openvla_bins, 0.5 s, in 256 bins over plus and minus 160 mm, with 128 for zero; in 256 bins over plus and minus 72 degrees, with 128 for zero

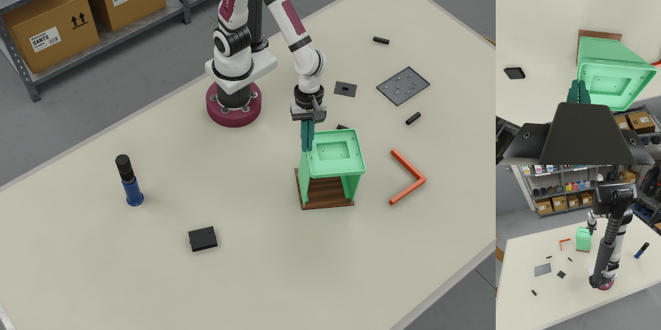R 148 -48 1418, 4 74 67, 99 -10 5, 2. Camera 2135, 0 -54 -84

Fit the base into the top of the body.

128 131 134 128 128 128 1
